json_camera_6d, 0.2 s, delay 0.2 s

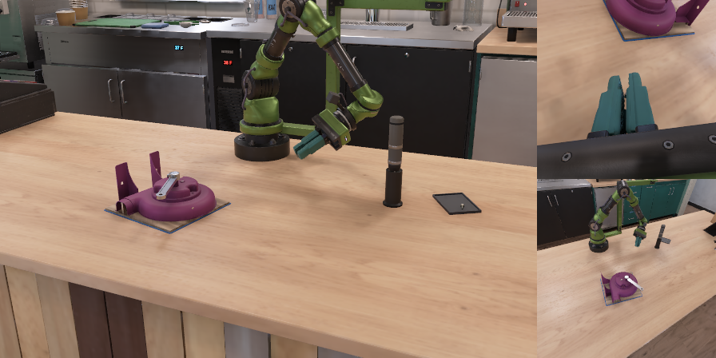R 81 -71 1600, -81 57 -12, -53 -64 55, 8. Camera 614, -2 -93 -36
{"arm": {"position": [0.081, -0.071, 1.600], "rotation": [-0.242, -0.511, -0.825, -0.531, -0.642, 0.554], "gripper": 0.008}}

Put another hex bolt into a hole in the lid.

{"arm": {"position": [-0.004, -0.063, 1.585], "rotation": [-0.209, -0.713, -0.669, -0.342, -0.588, 0.733], "gripper": 0.006}}
